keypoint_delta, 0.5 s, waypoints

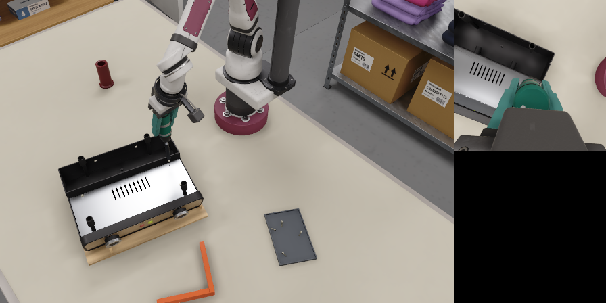R -150 766 734, -22 95 22, 71 0 70, 35. Camera 970, 1 76 65, 100 -1 0

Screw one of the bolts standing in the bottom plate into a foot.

R497475503525500525475500476
